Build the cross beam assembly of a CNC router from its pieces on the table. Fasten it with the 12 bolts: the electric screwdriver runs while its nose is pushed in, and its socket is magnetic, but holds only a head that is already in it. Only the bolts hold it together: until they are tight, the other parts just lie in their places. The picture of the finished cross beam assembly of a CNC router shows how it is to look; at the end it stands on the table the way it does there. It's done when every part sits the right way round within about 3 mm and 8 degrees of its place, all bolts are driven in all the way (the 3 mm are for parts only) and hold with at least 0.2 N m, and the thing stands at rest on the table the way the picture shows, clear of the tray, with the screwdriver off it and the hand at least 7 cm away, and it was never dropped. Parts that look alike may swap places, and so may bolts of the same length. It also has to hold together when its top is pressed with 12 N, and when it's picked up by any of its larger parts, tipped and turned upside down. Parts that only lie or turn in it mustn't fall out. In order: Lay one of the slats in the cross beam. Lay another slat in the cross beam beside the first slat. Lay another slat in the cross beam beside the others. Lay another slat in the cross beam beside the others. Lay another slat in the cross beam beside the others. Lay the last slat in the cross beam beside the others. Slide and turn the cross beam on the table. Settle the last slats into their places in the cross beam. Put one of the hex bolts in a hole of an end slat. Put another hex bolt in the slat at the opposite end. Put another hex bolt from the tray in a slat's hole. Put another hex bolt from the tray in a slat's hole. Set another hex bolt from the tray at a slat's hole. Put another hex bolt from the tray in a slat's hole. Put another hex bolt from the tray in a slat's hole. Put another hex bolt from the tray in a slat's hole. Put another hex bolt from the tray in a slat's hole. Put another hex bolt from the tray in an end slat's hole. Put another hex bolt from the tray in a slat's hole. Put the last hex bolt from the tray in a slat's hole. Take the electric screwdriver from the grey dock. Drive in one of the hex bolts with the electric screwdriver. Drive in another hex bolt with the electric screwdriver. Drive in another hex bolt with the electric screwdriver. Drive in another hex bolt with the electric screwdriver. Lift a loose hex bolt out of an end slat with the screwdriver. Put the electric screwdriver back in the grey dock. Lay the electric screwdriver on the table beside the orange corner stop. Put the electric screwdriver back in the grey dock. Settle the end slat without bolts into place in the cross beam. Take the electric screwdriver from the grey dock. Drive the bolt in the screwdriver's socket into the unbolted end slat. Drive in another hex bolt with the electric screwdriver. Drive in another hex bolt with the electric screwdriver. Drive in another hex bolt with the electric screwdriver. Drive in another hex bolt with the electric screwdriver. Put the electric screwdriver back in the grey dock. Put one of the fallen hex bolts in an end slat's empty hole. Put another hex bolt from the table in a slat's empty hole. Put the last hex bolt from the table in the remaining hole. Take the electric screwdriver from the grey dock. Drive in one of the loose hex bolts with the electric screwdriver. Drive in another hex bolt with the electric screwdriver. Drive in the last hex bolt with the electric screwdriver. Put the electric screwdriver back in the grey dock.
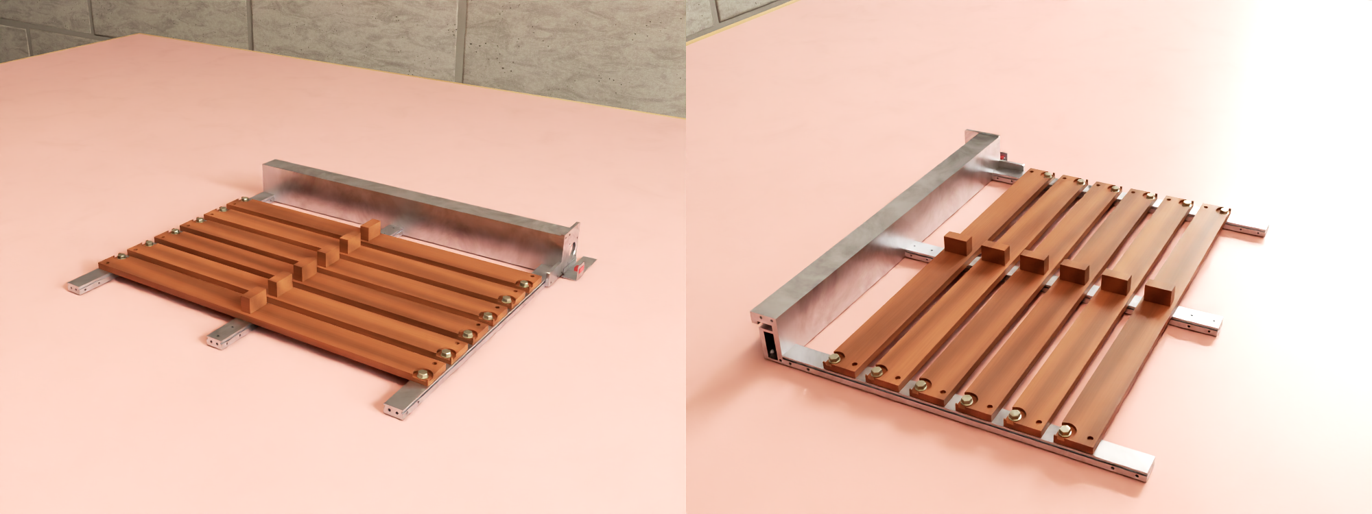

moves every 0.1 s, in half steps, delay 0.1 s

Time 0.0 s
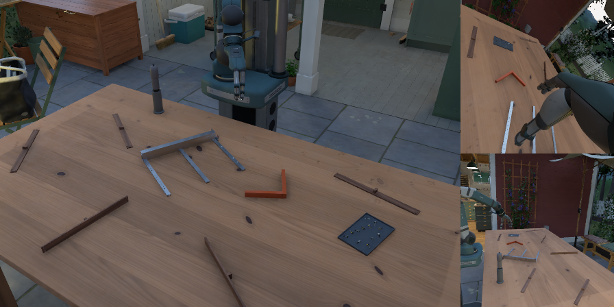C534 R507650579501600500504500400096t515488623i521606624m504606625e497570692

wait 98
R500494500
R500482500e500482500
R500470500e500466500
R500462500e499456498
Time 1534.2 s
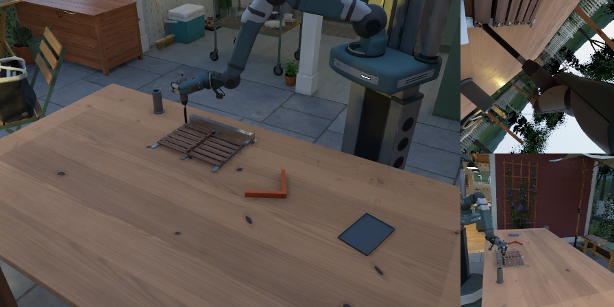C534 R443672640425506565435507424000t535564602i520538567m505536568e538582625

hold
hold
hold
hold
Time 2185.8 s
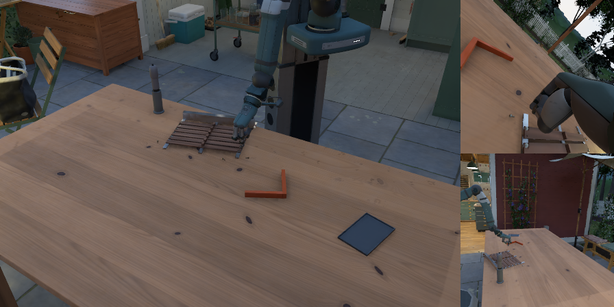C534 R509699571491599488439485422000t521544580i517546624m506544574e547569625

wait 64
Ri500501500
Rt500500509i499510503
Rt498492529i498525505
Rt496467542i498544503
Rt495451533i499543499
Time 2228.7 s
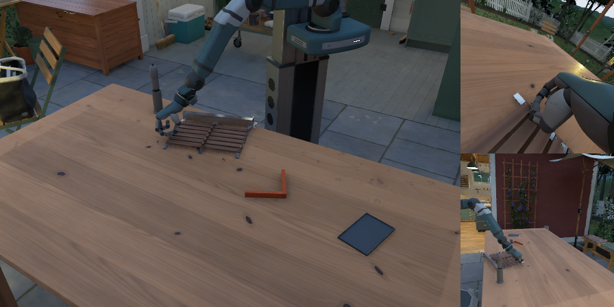C534 R439710600501596470400498490000t518539606i520550608m507545563e518594647

R499510498
R500506500
R501506502
hold
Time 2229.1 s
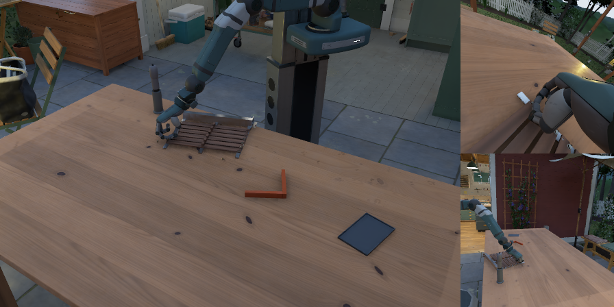C534 R439712599501596471401498490000t518539606i520550608m507545563e518597646

hold
hold
hold
hold
Rt501506496
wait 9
R501500497
hold
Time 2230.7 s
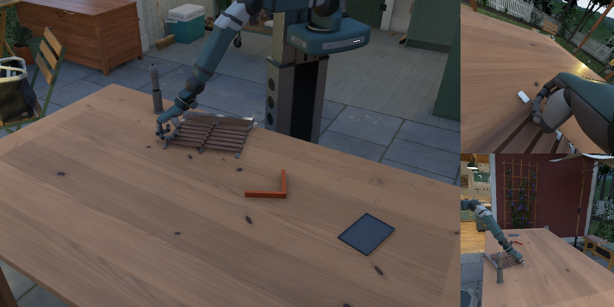C534 R439713599501596471401498490000t518539606i520550608m507545563e518597646

R500500500
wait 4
Rt501504498i500498499
Rt500501500i500499500
Rt500498500i500501500
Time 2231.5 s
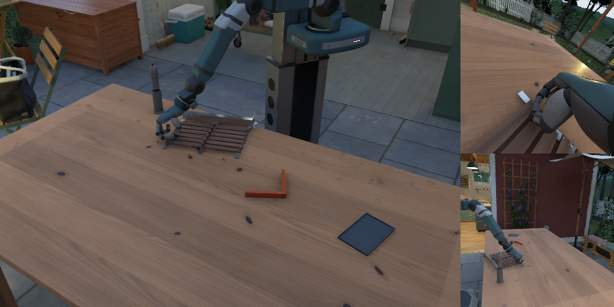C534 R439713599501596471401498490000t518539606i520550608m507545563e518597646

Rt500496500i500504500
Rt500494501i499508500m500500501
Rt500497500m500499505
Rt499500500m500498507
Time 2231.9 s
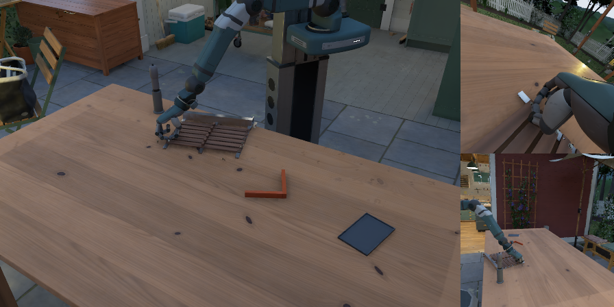C534 R439713598501596471401498490001t518534607i519556608m507545564e518597646

Rt500501500m500499507
Rt500501500m499500506
hold
hold
